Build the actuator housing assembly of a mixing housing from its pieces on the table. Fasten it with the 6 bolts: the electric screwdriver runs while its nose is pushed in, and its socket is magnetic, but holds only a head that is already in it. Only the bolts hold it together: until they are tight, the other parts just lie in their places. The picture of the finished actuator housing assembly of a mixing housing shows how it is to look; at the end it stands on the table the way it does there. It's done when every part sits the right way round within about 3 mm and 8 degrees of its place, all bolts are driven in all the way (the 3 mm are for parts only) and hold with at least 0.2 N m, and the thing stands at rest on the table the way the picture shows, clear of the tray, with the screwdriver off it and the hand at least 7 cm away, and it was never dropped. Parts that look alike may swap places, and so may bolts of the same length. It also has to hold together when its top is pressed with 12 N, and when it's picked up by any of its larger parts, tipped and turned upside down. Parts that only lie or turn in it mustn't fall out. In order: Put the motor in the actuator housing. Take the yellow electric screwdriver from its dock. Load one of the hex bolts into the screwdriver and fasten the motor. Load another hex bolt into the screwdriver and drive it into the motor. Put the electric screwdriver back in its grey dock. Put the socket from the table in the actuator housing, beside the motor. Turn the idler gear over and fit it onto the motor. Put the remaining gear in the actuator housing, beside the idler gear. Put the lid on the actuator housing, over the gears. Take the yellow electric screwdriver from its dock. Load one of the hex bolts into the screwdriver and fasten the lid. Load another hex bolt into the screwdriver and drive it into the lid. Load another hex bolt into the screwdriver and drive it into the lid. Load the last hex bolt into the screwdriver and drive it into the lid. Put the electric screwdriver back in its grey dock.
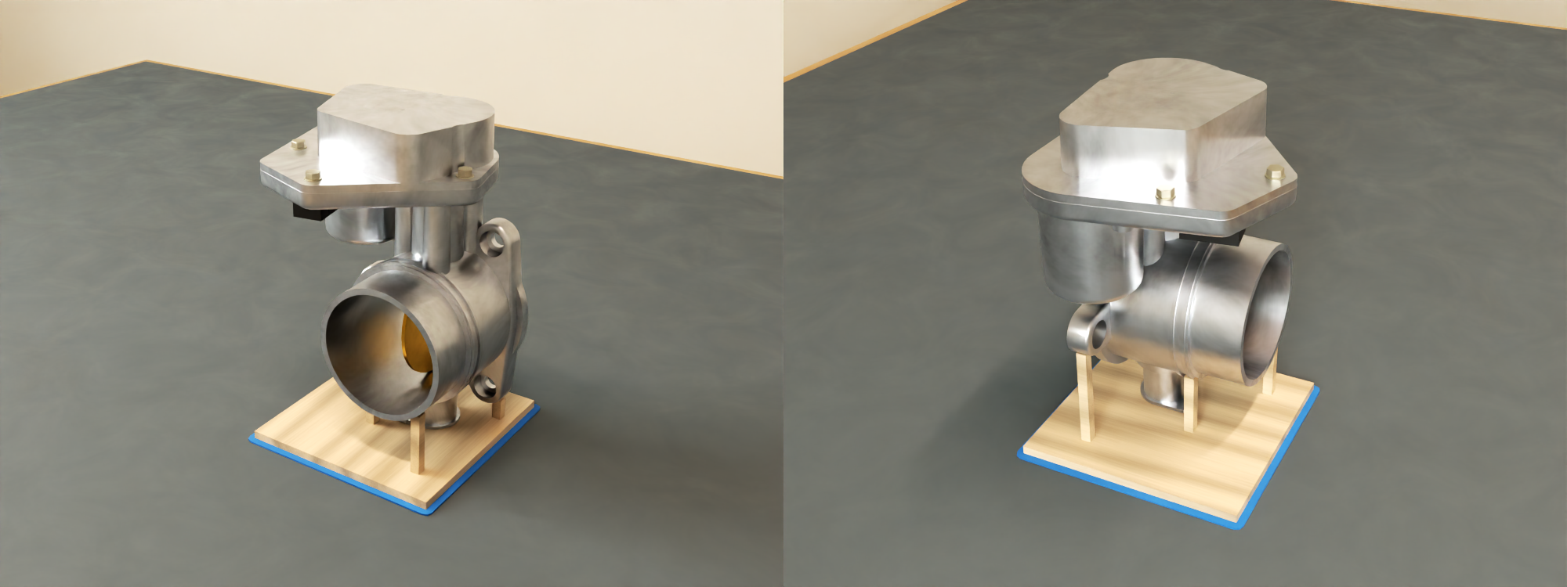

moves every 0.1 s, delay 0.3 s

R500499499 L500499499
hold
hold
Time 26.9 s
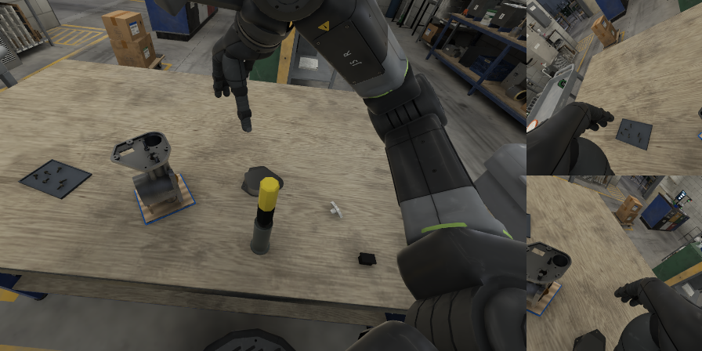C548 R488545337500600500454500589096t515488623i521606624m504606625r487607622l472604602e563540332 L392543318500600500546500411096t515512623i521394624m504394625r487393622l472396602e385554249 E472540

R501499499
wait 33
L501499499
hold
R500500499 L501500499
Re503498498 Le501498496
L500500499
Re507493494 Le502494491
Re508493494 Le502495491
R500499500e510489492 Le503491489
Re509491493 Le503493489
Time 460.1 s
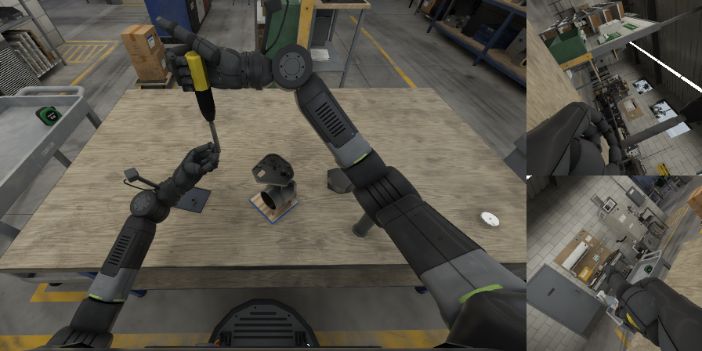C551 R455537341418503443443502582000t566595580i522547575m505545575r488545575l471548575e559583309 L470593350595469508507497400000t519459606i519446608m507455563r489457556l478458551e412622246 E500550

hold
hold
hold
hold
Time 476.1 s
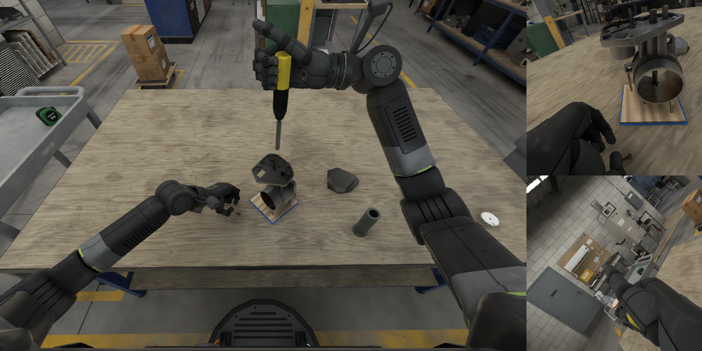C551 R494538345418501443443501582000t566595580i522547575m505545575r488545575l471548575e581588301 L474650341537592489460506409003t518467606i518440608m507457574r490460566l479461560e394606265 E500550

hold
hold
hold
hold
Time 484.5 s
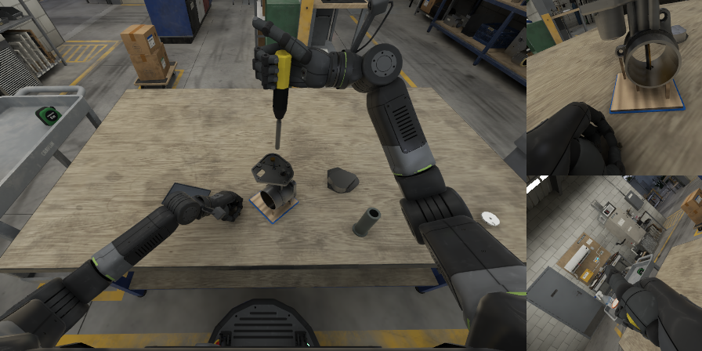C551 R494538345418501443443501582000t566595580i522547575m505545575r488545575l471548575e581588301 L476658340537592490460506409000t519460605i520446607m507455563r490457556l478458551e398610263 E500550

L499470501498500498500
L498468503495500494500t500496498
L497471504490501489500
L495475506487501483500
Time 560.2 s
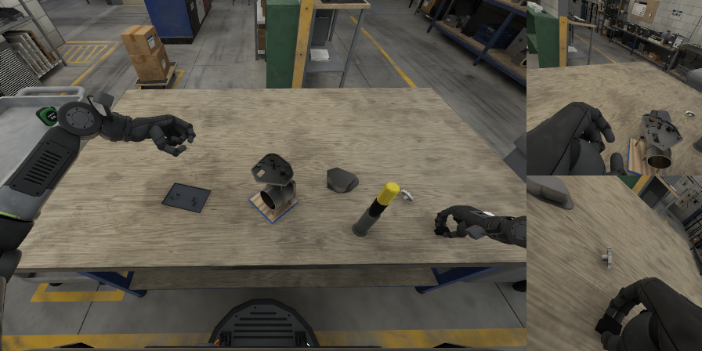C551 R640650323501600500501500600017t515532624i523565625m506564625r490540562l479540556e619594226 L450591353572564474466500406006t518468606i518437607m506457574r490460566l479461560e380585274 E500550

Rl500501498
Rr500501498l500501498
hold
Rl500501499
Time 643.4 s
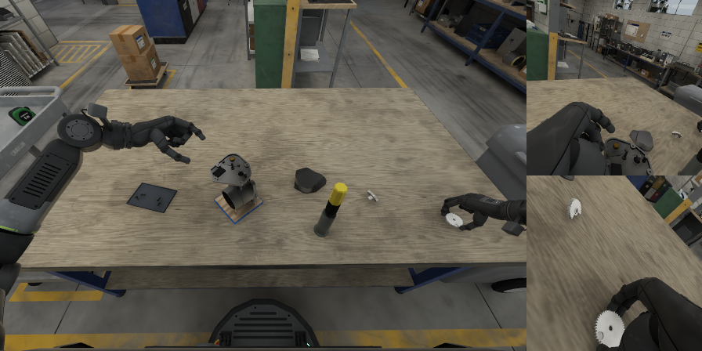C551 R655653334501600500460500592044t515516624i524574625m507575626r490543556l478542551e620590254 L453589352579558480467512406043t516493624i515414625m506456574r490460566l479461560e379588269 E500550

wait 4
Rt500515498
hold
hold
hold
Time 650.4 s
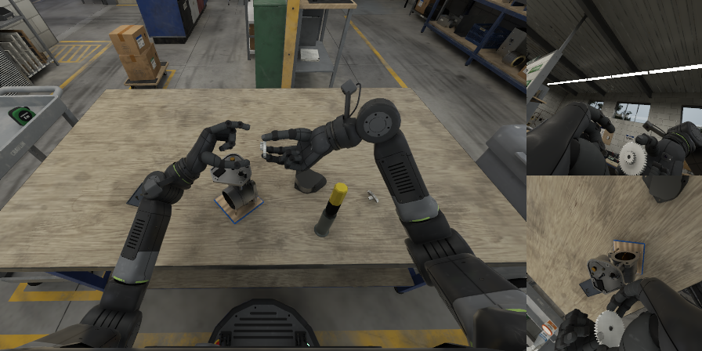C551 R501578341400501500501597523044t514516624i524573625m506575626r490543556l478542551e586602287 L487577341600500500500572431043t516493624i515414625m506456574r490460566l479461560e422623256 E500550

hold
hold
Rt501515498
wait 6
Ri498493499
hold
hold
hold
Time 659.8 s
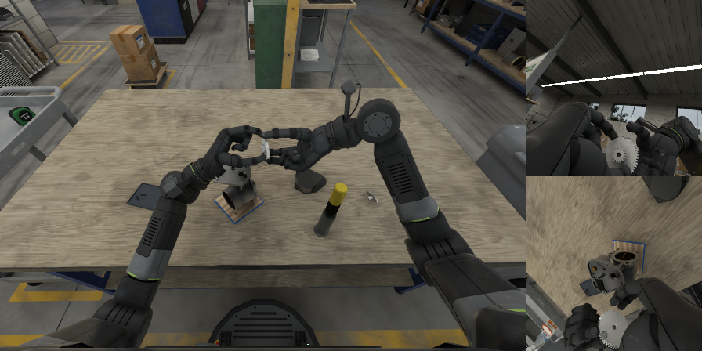C551 R500578341400501500501597523067t515506624i524587625m506589626r490541562l478539556e586602287 L496578341600499498499574433022t515480624i516429625m506455563r490457556l478458551e426624258 E500550

Rr500500502
R505499499l500500502
R513499499r500499501
R522499500 Li501516496
R528499500
R528499500
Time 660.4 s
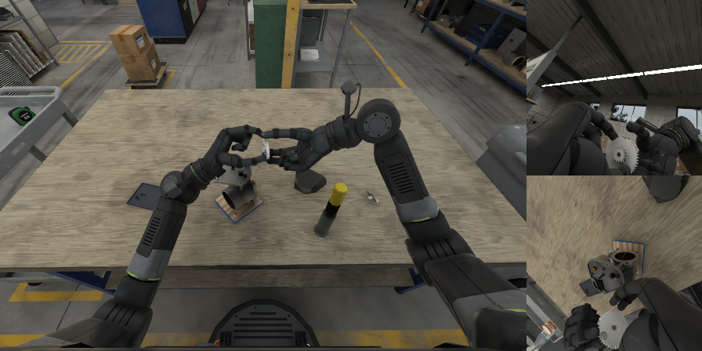C551 R502578340400501500501597523067t515506624i524587625m506588626r490541565l479539559e587602286 L496578341600499498499574433022t515480624i516429625m506455563r490457556l478458551e427624258 E500550

R523498499
R514498499
hold
hold
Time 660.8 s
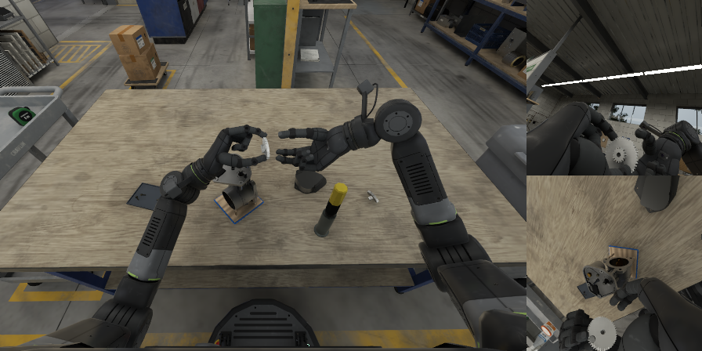C551 R512578341400501500501597523067t515506624i524587625m506588626r490540566l479539560e593601282 L496578341600499498499574433022t516480624i515429625m506455563r490457556l478458551e426624258 E500550

hold
hold
hold
hold
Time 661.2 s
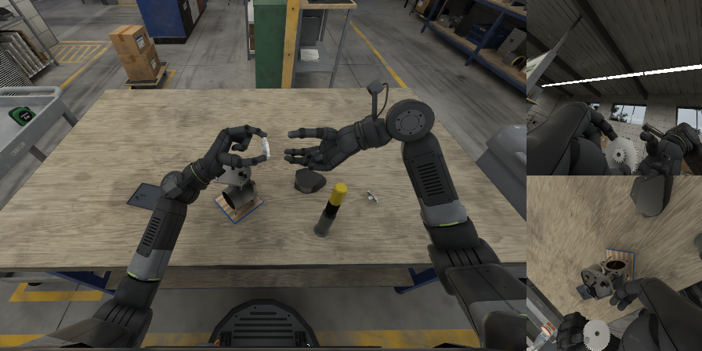C551 R514578341400501500501597523067t515506624i524587625m506588626r490540566l479539560e594601282 L496578341600499498499574433022t516480624i515429625m506455563r490457556l478458551e426624258 E500550

Lt501480495
hold
hold
hold
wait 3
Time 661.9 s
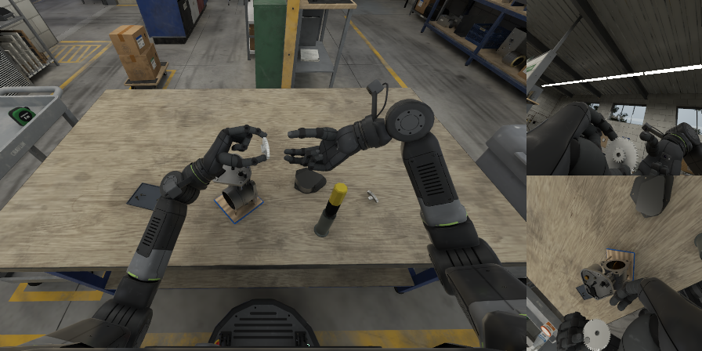C551 R514578341400501500501597523067t515506624i524587625m506588626r490540566l479539560e594601282 L496578341600499498499574433022t515479624i515429625m506455563r490457556l478458551e426624258 E500550

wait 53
R498499499501499500500t500499500i500502500
R495499500505496500500
R491500501509493501500i500501500
R487500503515489501500
R484501503518487502500
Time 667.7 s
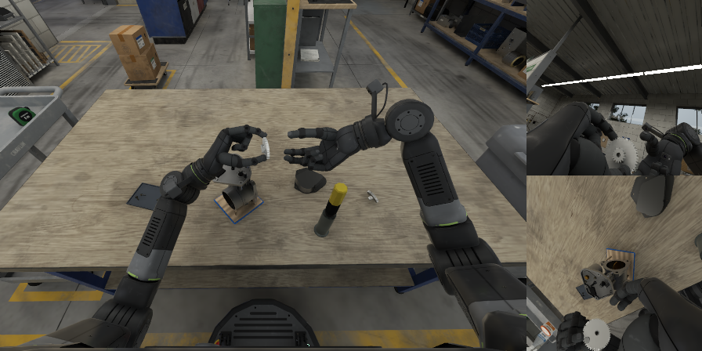C551 R514578341400501498500597525068t515505624i524588625m506588626r490540566l479539560e594601282 L496578341600499498499574433022t515479624i515429625m506455563r490457556l478458551e426624258 E500550

R483499502517487501500
R483499500513490501500
R484498499508494501500
R485500498504497500500
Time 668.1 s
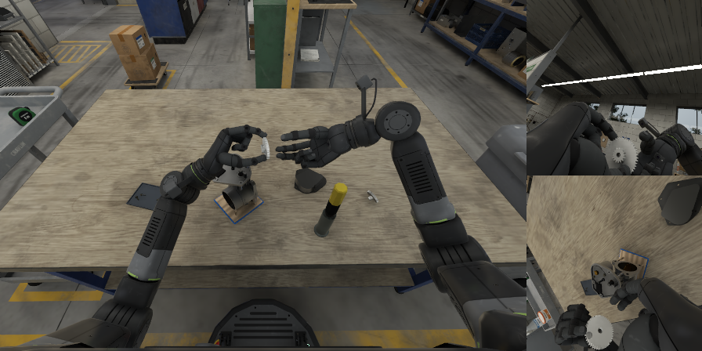C551 R509579341401500484494591542068t515505624i524588625m506588626r490540566l479539560e591602283 L496578341600499498499574433022t515479624i515429625m506455563r490457556l478458551e426624258 E500550

R487499497
R489499496
hold
hold
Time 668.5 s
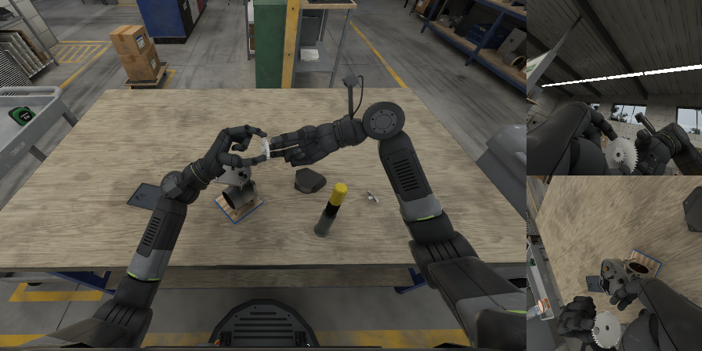C551 R503579341403502476490586550068t515505624i524588625m506588626r490540566l479539560e587603285 L496578341600499498499574433022t515479624i515429625m506455563r490457556l478458551e426624258 E500550

Lt501480495
hold
hold
hold
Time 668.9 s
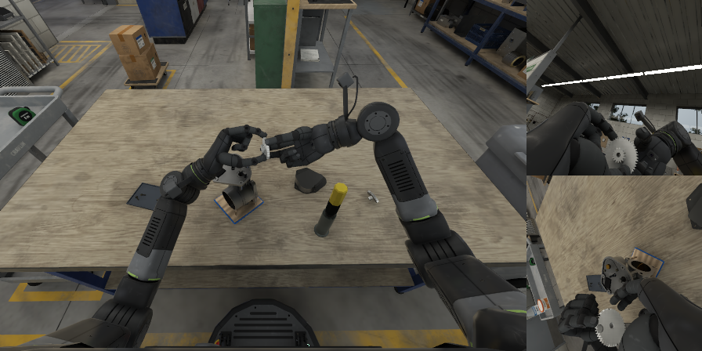C551 R501579340403502476490586550068t515505624i524588625m506588626r490540566l479539560e586603286 L496578341600499498499574433022t515479624i515429625m506455563r490457556l478458551e426624258 E500550

Lt503480495
hold
hold
hold
hold
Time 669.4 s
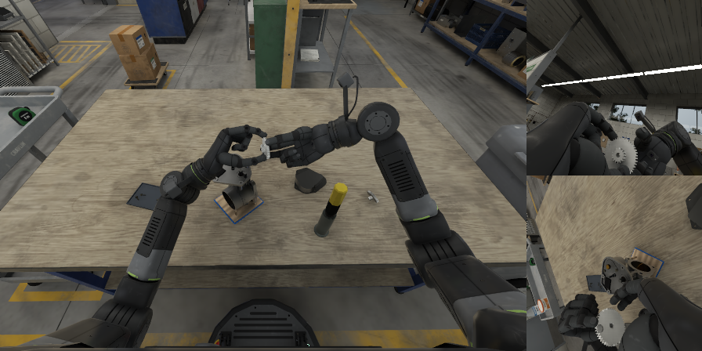C551 R501579340403502477490586550068t515505624i524588625m506588626r490540566l479539560e586603286 L496578341600499498499574433022t514479624i515429625m506455563r490457556l478458551e426624258 E500550

hold
hold
hold
hold
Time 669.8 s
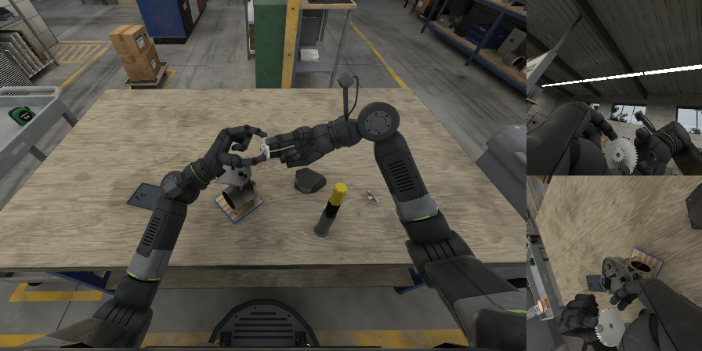C551 R501579340403502477490586550068t515505624i524588625m506588626r490540566l479539560e586603286 L496578341600499498499574433022t514479624i515429625m506455563r490457556l478458551e426624258 E500550

hold
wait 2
Lt503480495
hold
hold
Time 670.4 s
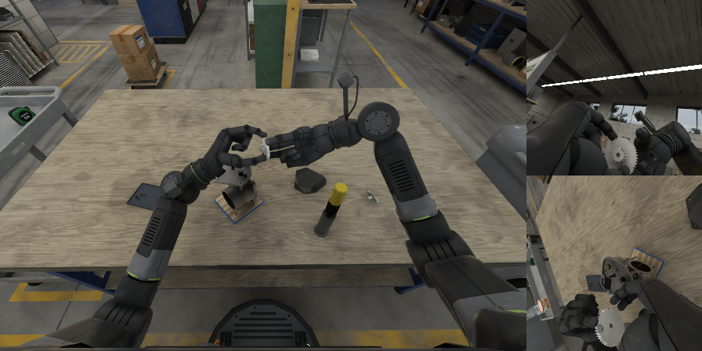C551 R501579340403502477490586550068t515505624i524588625m506588626r490540566l479539560e586603286 L496578341600499498499574433022t514479624i515429625m506455563r490457556l478458551e426624258 E500550

hold
hold
hold
hold
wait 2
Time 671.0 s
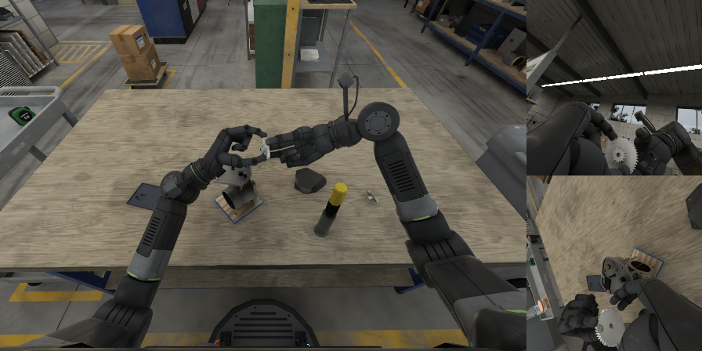C551 R501579340403502477490586550068t515505624i524588625m506588626r490540566l479539560e586603286 L496578341600499498499574433022t514479624i515429625m506455563r490457556l478458551e426624258 E500550

hold
hold
hold
hold
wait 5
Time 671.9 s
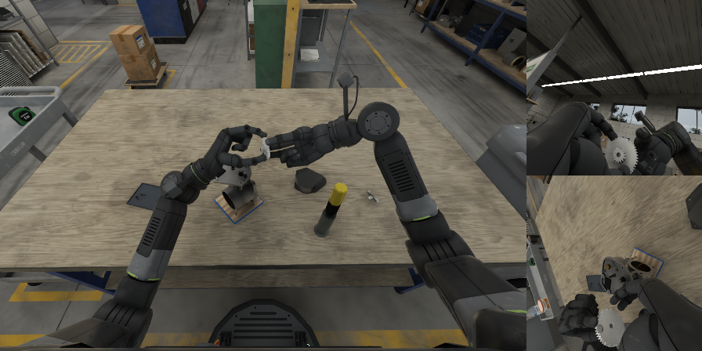C551 R501579340403502477490586550068t515505624i524588625m506588626r490540566l479539560e586603286 L496578341600499498499574433022t514479624i515429625m506455563r490457556l478458551e426624258 E500550

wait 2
Rt500506500i500495500m500495500
hold
Ri500495500m500495500
Rt500505500i500495500m500495500 Lt503480495
Ri500495500m500495500
Rt500504500i500495500m500495500
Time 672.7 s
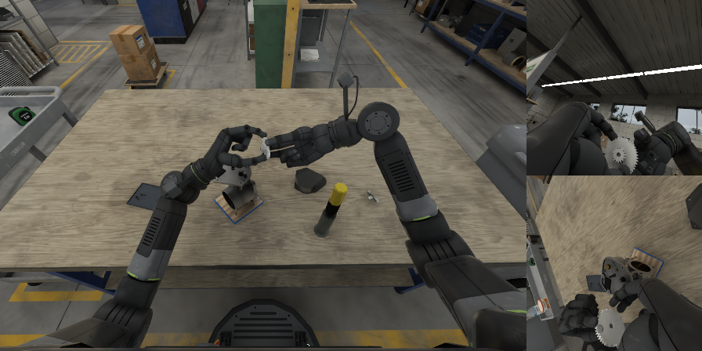C551 R501579340403502477490586550059t515510624i524584625m506584626r490540566l479539560e586603286 L496578341600499498499574433022t514479624i515429625m506455563r490457556l478458551e426624258 E500550

Rt500504500i500495500m500494500
Rt500504500i500495500m500500499
Rt500499500i500499500
Rt500505500i500498500m500496499 Li502515497
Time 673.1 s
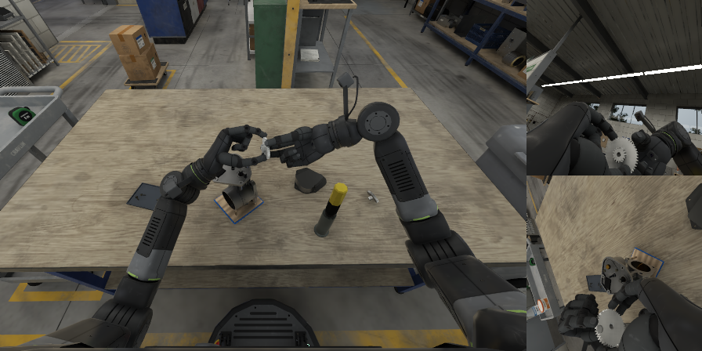C551 R501579340403502477490586550047t515515624i524577625m506577626r490540566l479539560e586603286 L496578340600499498499574433022t516479624i515429625m506455563r490457556l478458551e426624258 E500550

Rt501510499i499495499m500493499r500500497l501500498
Rt501515498i499493499m500491499 Lt501480495
Ri499493499r500500497l501500497 Li502516496
Rt501514498i499492499m500491498r500500497l501500497
Rr500500497
Rr500500497l500500498
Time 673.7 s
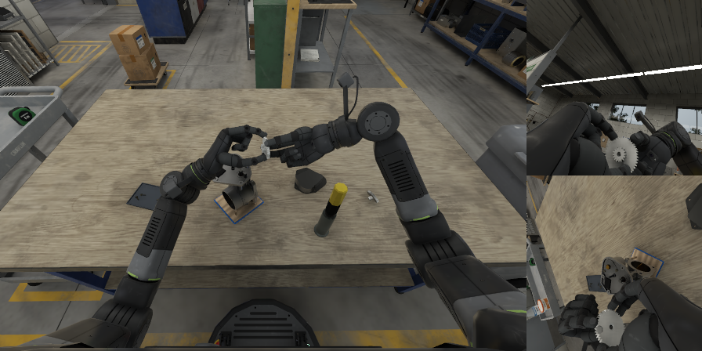C551 R501579340403502477490586550044t515517624i524576625m506577625r490540563l479539557e586603286 L496578340600499498499574433022t515479624i515429625m506455563r490457556l478458551e426624258 E500550

Rr500500497l500500498
Rl500500498
Rr500501498l500501498
hold
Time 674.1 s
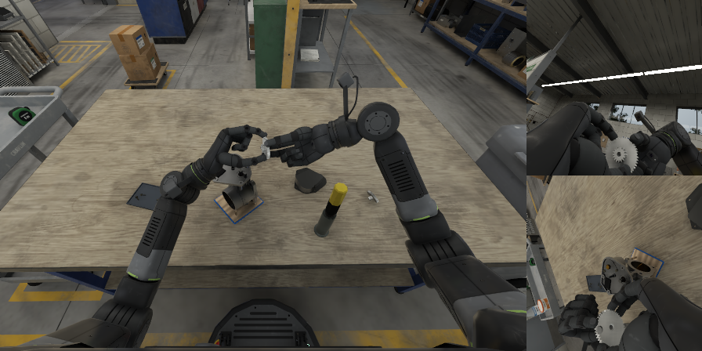C551 R501579340403502477490586550044t515517624i524576625m506576625r490540559l479539554e586603286 L496578340600499498499574433022t516479624i515429625m506455563r490457556l478458551e426624258 E500550

Rl500501499
Rr499501499l500501499
hold
Rt500514498r500501499l500501499
Rr500502499
Lt500480495
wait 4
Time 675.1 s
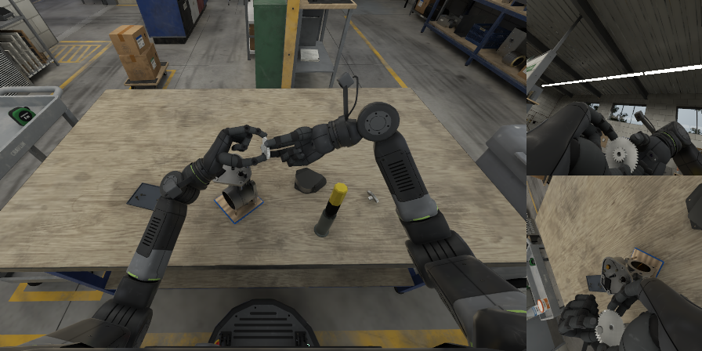C551 R501579340403502477490586550044t515517624i524576625m506576625r490543556l478542551e586603286 L496578340600499498499574433022t515479624i515429625m506455563r490457556l478458551e426624258 E500550

Ri500493499
hold
hold
Rt501514498i499493499
hold
hold
hold
hold
hold
hold
Rt502514498
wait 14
Lt500486497i502512498
Lt500496499i501503499
L499499500t500501500i500499500
Lt500502500i499499500
Lt500502500i500498500
Lt500503500i500498500
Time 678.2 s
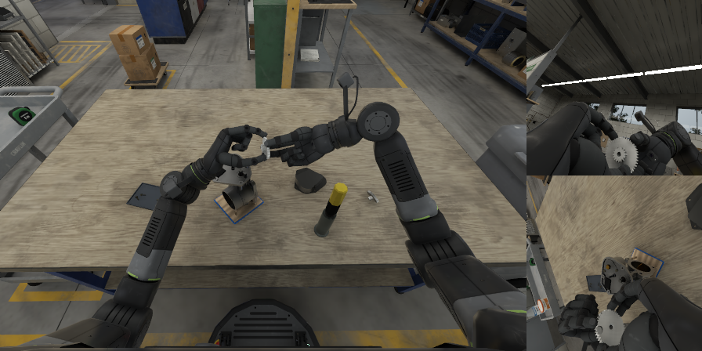C551 R501579340403502477490586550044t515517625i524575625m507576625r490543556l478542551e586603286 L496578341600499498499574433023t515479624i516428625m506455563r490457556l478458551e426624258 E500550

Lt500506500i500494500m500501502r500501502l500501501
Rt500514497 Lt500511500i500489500m500501506r500503503l500501503
Li500490500r500502506
Lm500500506r500500504l501501505
Li500497500m500500506r500500503
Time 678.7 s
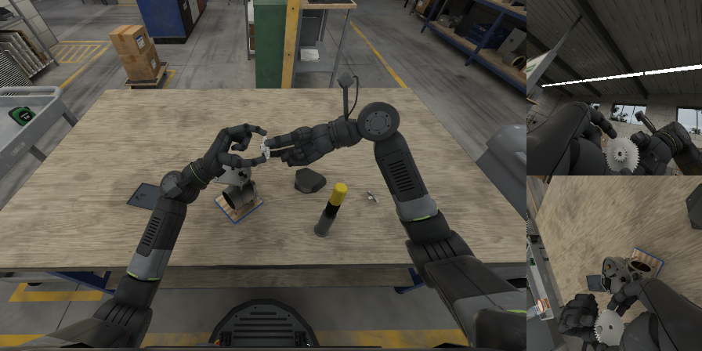C551 R501578340403502477490586550044t516517625i524575625m507576625r490543556l478542551e586603286 L496578341600499498499574433033t515487624i515420625m506456565r490459558l478459552e426624258 E500550

Rt501514498 Lr500500502l500500503
Lr500500502l500500502
Lm500500501r500500502
Lr500500502
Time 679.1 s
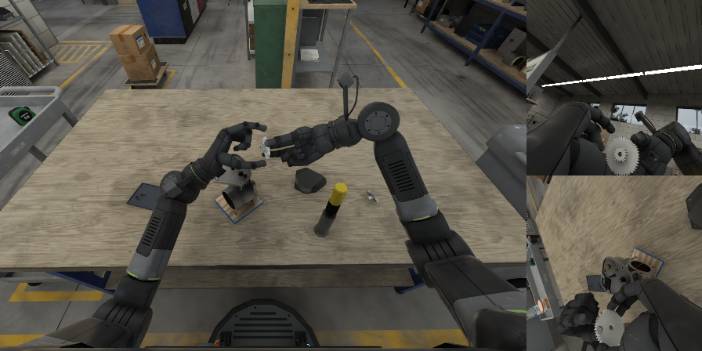C551 R501579340403502477490586550044t515517624i524575625m507576625r490543556l478542551e586603286 L496578341600499498499574433042t515493624i515414625m506456573r490459563l479460557e426624258 E500550

Ll500500501
L499499499r500500501
L498499499
L497499499
L496499499l501501500
L495499499
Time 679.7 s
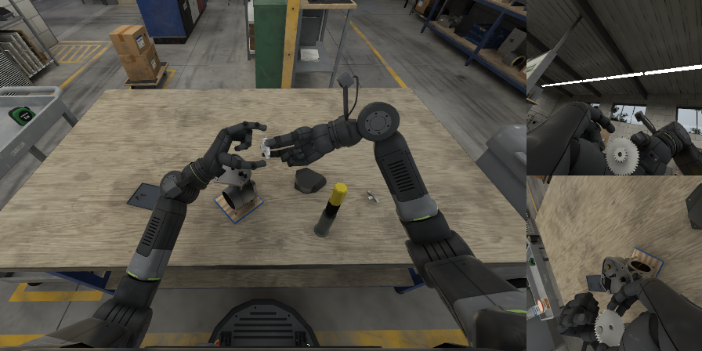C551 R501579340403502477490586550044t515517624i524575625m507576625r490543556l478542551e586603286 L496578341600499498499574433042t515493624i515414625m506456574r490459565l478460559e426624258 E500550

L495499499
L495499499
hold
hold
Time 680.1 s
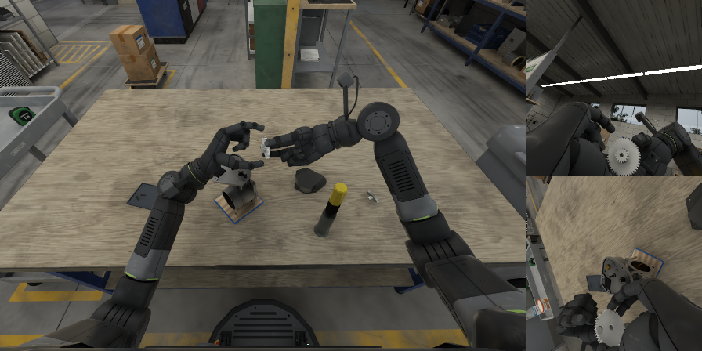C551 R501579340403502477490586550044t515517624i524575625m507576625r490543556l478542551e586603286 L495578341600499498499574433042t515493624i515414625m506456574r490459566l479461559e426624258 E500550

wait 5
Rm500491497
hold
hold
hold
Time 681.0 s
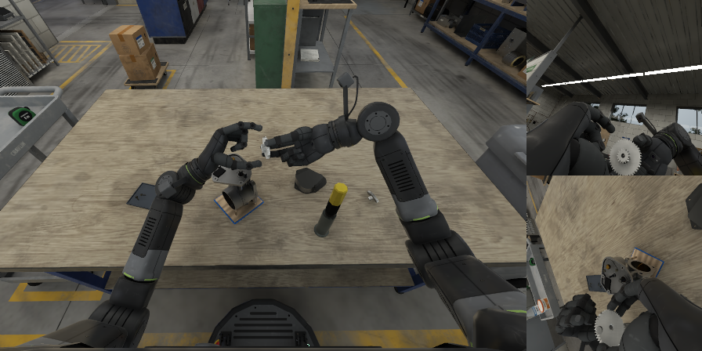C551 R501579340403502477490586550044t515517624i524575625m507576625r490543556l478542551e586603286 L494578340600499498499574433042t515493624i515414625m506456574r490459566l479461559e425624257 E500550

hold
Ri499494499
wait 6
Rt500515498
hold
hold
hold
hold
hold
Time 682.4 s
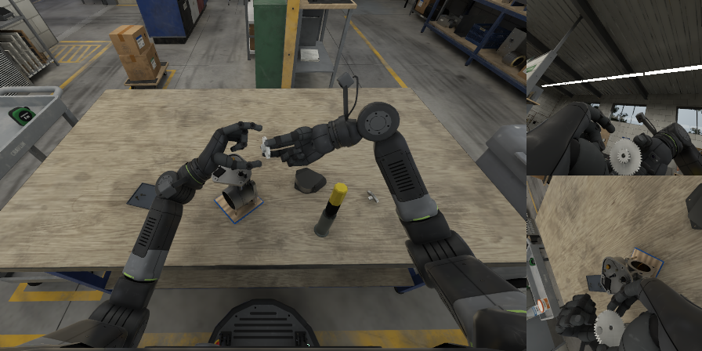C551 R501579340403502477490586550044t515516624i524575625m507575625r490543556l478542551e586603286 L494578340600499498499574433042t515493624i515414625m506456574r490459566l479461559e425624257 E500550

hold
hold
Rm499492498
hold
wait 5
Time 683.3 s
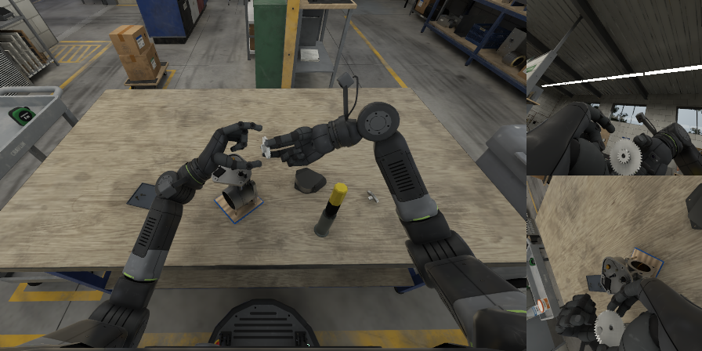C551 R501579340403502477490586550044t515516624i524575625m506575625r490543556l478542551e586603286 L494578340600499498499574433042t515493624i515414625m506456574r490459566l479461559e425624257 E500550

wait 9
Rm501492498
hold
hold
hold
hold
